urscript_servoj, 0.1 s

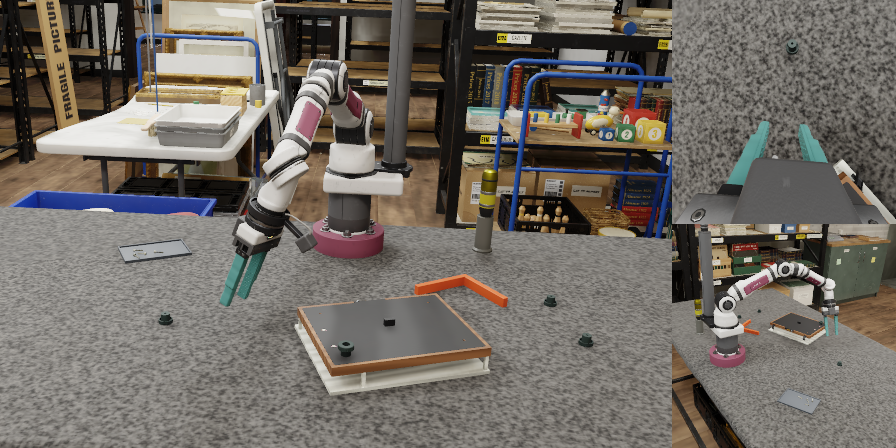R joints 10 57 61 -44 76 97, 506 -177 95, -6 -35 -94, -89 44 -11, 38. Camera 1596 27 608, -94 -3 -33, -5 100 4
servoj([0.1785, 0.9994, 1.0585, -0.7619, 1.3186, 1.6918])
rq_move(133)

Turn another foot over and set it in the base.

servoj([0.1823, 1.0335, 1.0740, -0.9510, 1.3672, 1.7176])
